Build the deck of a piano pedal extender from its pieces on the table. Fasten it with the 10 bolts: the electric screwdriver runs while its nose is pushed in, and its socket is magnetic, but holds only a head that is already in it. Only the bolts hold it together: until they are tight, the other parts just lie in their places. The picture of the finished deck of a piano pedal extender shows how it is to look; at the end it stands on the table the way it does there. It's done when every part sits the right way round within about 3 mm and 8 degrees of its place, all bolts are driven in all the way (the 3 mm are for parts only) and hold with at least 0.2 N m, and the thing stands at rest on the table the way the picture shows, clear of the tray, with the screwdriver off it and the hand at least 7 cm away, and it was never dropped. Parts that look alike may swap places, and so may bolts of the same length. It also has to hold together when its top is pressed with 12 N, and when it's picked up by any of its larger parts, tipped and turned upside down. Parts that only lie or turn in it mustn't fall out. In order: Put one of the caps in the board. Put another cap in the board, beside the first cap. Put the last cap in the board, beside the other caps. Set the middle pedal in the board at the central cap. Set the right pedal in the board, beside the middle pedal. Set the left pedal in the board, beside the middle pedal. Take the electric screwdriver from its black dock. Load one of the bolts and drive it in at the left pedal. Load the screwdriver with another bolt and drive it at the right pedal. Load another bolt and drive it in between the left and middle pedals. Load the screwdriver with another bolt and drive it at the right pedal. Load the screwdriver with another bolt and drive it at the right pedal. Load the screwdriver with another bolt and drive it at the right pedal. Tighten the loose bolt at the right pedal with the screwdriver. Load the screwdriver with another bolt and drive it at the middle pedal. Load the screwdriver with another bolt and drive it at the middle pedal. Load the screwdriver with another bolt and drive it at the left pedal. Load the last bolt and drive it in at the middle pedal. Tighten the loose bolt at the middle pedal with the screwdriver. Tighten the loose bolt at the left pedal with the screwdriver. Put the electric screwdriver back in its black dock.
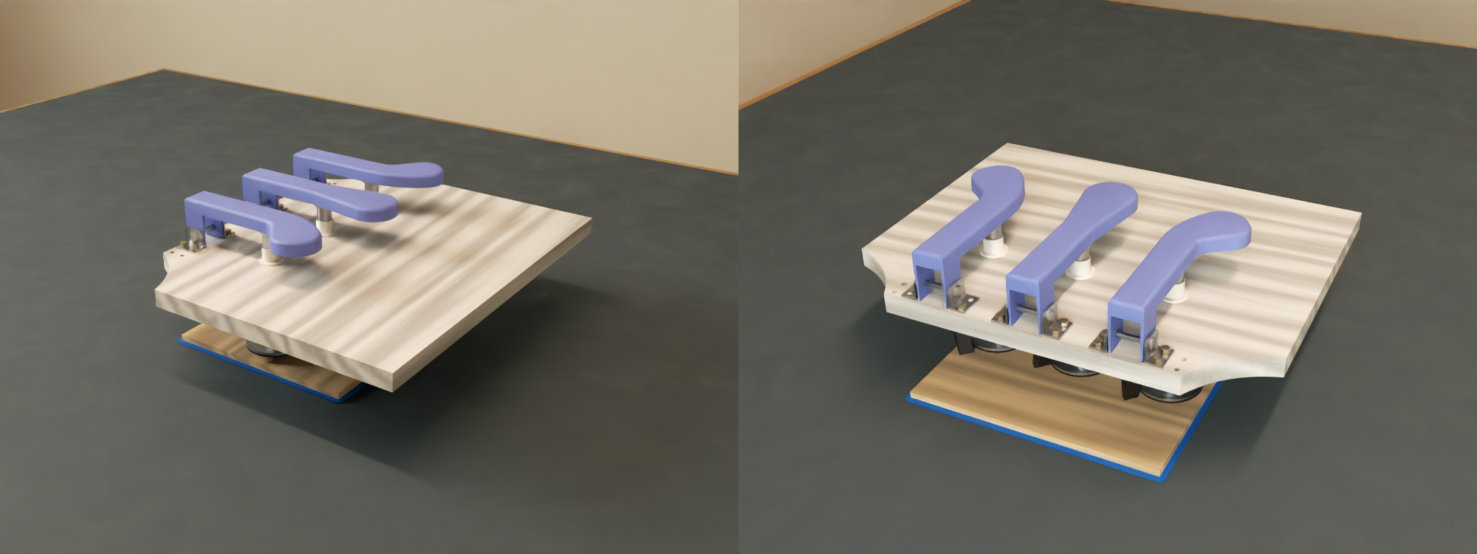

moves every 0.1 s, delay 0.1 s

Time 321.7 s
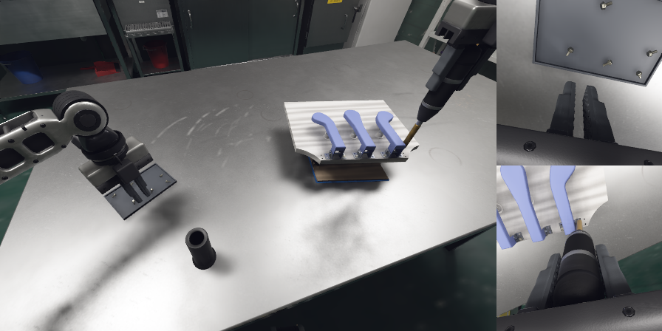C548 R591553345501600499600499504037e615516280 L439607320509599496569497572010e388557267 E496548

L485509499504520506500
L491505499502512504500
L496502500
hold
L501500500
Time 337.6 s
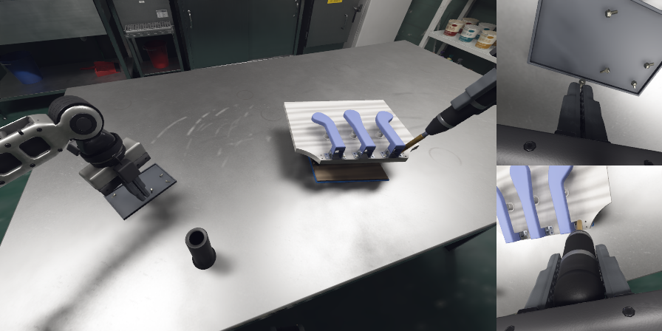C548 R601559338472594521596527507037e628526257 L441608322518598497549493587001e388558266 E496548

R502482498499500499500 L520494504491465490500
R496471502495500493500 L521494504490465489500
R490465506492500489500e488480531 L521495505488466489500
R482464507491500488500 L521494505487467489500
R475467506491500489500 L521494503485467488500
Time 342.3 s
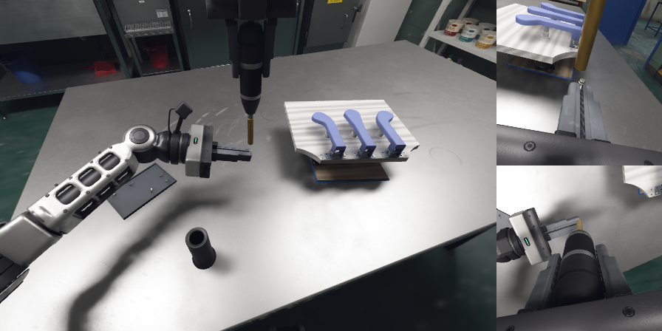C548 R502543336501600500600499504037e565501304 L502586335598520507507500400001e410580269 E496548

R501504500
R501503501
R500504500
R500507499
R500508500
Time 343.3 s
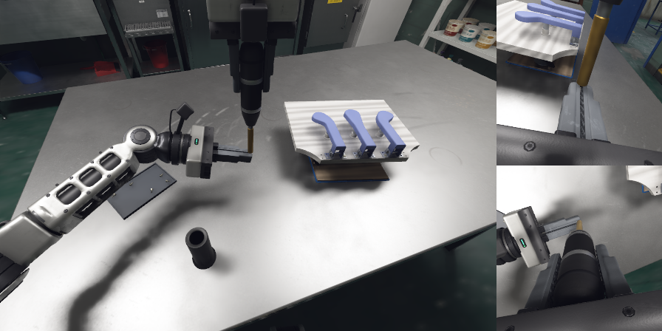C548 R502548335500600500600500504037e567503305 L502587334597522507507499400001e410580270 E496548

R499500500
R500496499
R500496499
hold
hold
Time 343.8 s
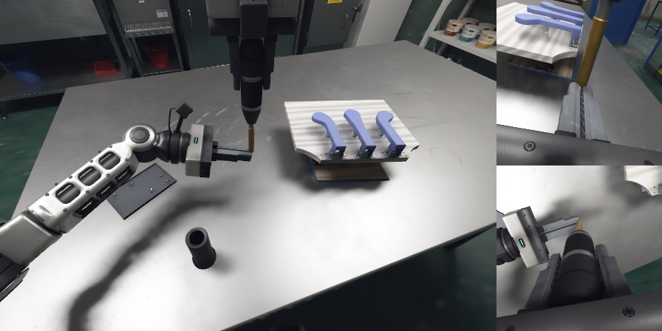C548 R502547335501600500600499504037e567503305 L502586334598521507507500400001e410580270 E496548

hold
hold
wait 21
L500500500500500500514
hold
hold
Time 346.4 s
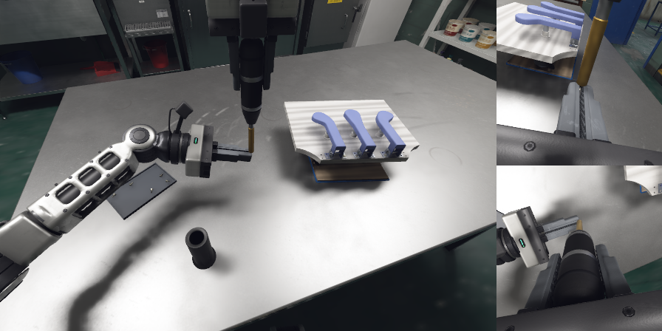C548 R502547335501600500600499504037e567503305 L502586335598521507507500400015e410580270 E496548

hold
hold
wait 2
R499492500 L493500499
R500484501 L485500498501500500495
R506480502 L482501500508503502500
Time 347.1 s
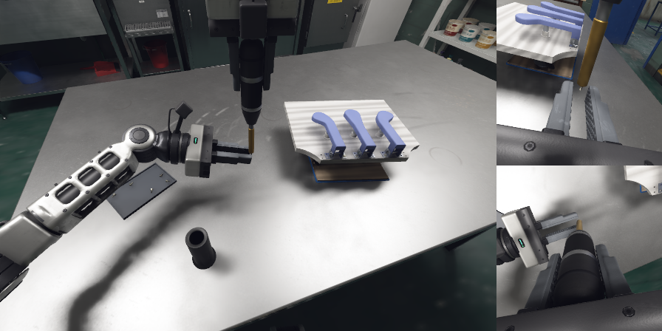C548 R502547335501600500600499504037e566503305 L501587334597521507507500400015e409580269 E496548

R516482502e510491494 L485503503516506506500
R528487503 L487505507524508509500
R538493503 L488507508529510511500
R546497504 L489507509532512512500
R551500504e540505488 L489507509532513512500
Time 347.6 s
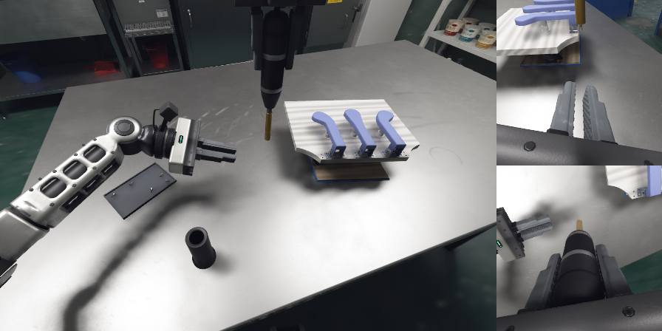C548 R513539336501600500600499504037e574500302 L493588336595530505494532405010e407578270 E496548

R554501504 L489506508531514511500
R554499505 L488506507531514511500
R553498504 L488506506530516512500
R552498504e531505482 L486507505530517512500
R553498504 L486507504529518511500
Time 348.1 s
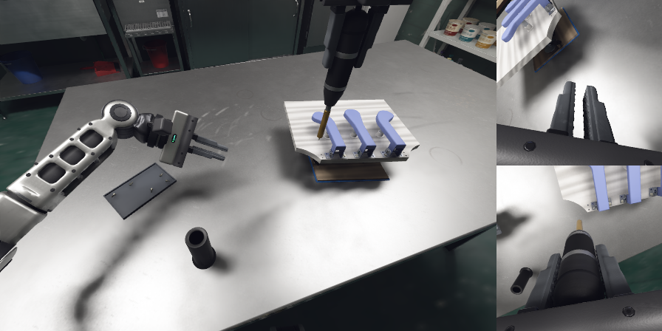C548 R540540339500600500600500504037e594504295 L487592341588548503462573443010e407574274 E496548

R555499504 L486508504528519511500
R555500504 L487507504528521511500
R554501505 L487507503527522511500
R551500505e517505484 L486507502526522511500e496490505
R549499505 L486507501525523511500
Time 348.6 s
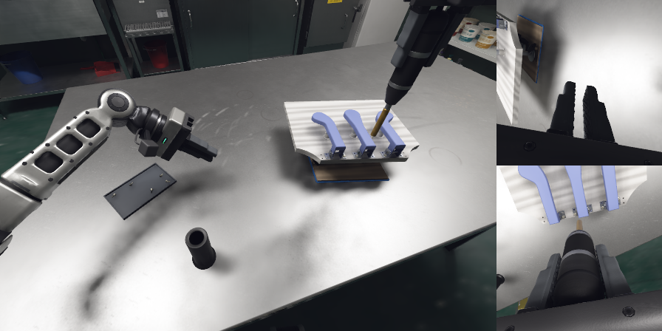C548 R569540341500600499600500504037e608509285 L479596343577564502436577503010e406570276 E496548

R543500503 L486506499524525511500
R536504502 L486507499523526511500
R523514501 L485506499522526511500
R511524500 L485506498521527510500
R503527499 L485506497520528510500
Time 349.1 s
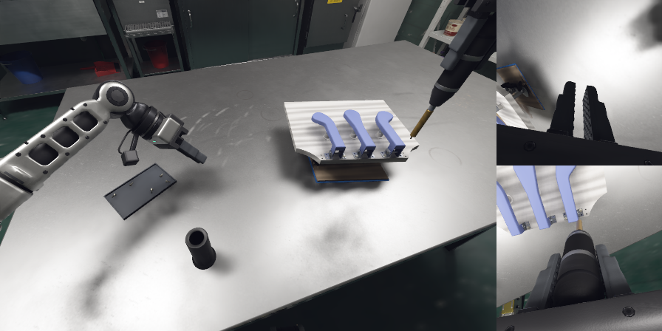C548 R590544343500600499600500504037e614513279 L472600343563577501439549562010e404566278 E496548

R500522499 L485506497520529510500
R499513499 L485506496518530510500
L485506496517530510500
L485506495516531510500
L484505494515531510500
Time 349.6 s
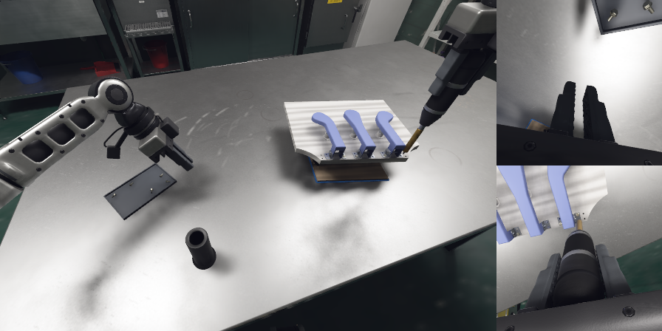C548 R591554342501600499600499504037e617517278 L464603341548588500477513597010e402563278 E496548

L483505493514532510500
L484505493512533510500
L484505492511533510500e493491500
Re500496499 L483505491510533510500
L482506490508534509500
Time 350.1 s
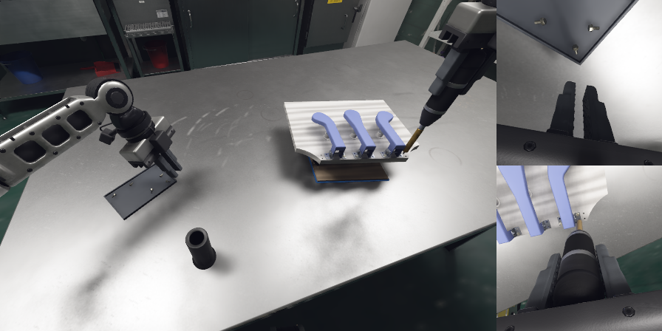C548 R591554342501600499600499504037e617517278 L455606337530595498536490593010e399560278 E496548

L483505489507534509500
L483506488506534509500
L483505489505535509500
L483505489504534509500
L484504489503532509500
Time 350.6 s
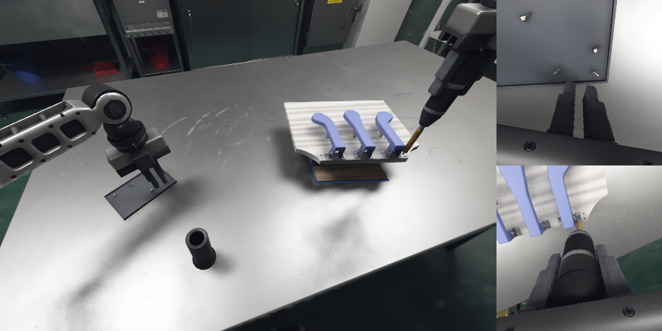C548 R591554342501600499600500504037e617516277 L446609332512599497585491552010e395557276 E496548

L487503492502525507500
L492502494501517505500
L496502496501510503500
hold
hold
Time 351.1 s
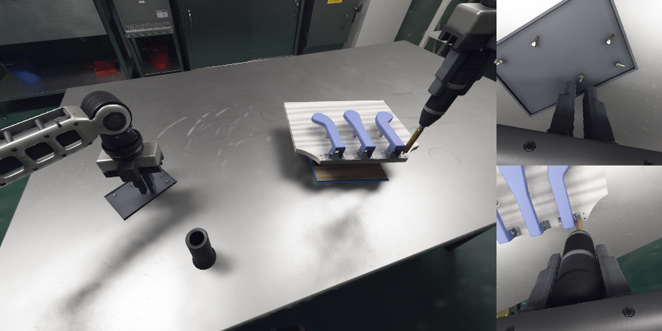C548 R591554342501600499600500504037e617516277 L440611328500600499599500513010e393555274 E496548

hold
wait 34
R500499500 L500500502
R501501501 L500502506
R501503502 L500504509
R500503501 L499506508
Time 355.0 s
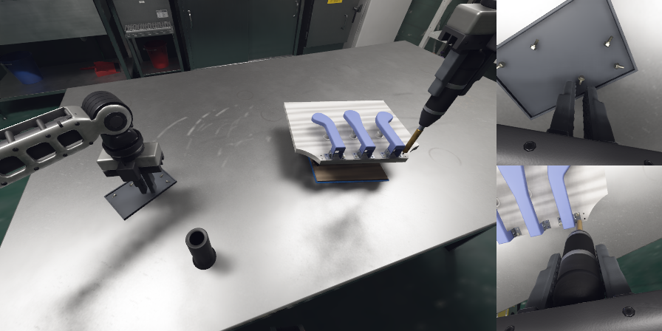C548 R591554342501600499600500504037e617516278 L440611329500600499599500513010e393555275 E496548

R499502500 L499507505
R498501500 L500508502
L500506500
R499500500
R500500499 L499501500500500500489
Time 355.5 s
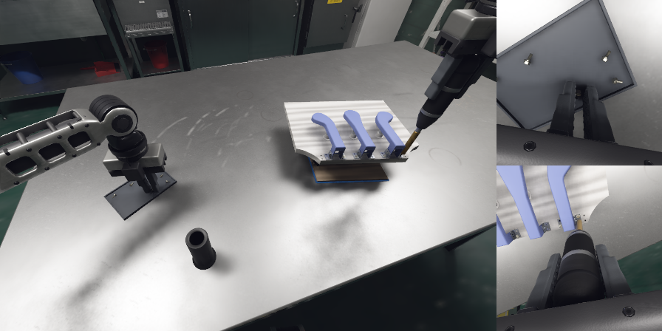C548 R591556343501600499600499504037e617517278 L440615331500600499599500513010e395556276 E496548

R500501499
R500501500
hold
R500499500 L499500500
L497499502
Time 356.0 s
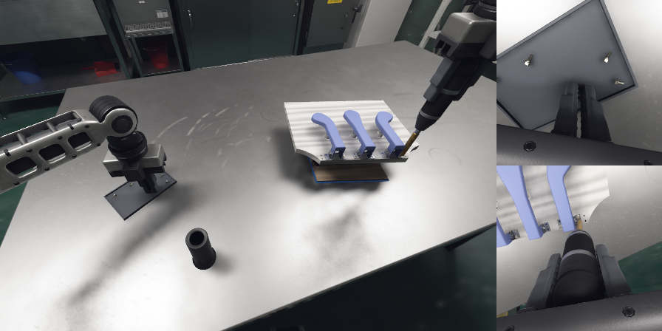C548 R591557343500600499600500504037e617517278 L440615331500600499599500513006e395556276 E496548

L495499504
L495500505
L495502504
hold
L499501500500500500514
